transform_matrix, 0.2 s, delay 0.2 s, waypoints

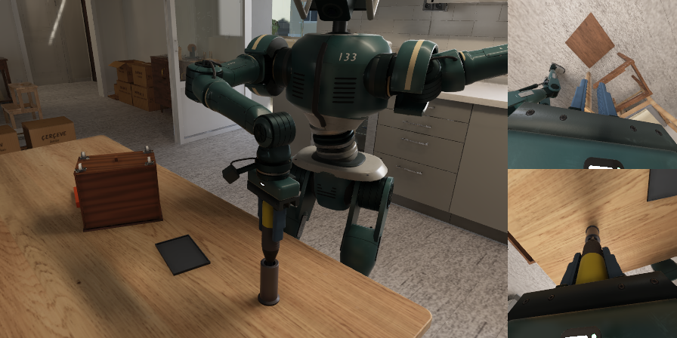R 489 63 176, 0 -1 -100, -42 -91 1, 37. L 240 622 231, -1 -1 -100, 93 36 -1, 20. Base. Camera 1066 388 577, -78 -50 -38, -54 84 1
right matrix: 0.907 -0.420 0.004 0.489 -0.420 -0.907 -0.009 0.063 0.008 0.007 -1.000 0.176; gripper: 0.037
left matrix: -0.357 0.934 -0.006 0.240 0.934 0.357 -0.011 0.622 -0.008 -0.010 -1.000 0.231; gripper: 0.020
base: 0.000 0.000 0.000

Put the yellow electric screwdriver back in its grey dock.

right matrix: 0.908 -0.418 0.001 0.490 -0.418 -0.908 -0.002 0.062 0.001 0.001 -1.000 0.167; gripper: 0.001
left matrix: -0.357 0.934 -0.006 0.239 0.934 0.357 -0.011 0.622 -0.008 -0.009 -1.000 0.231
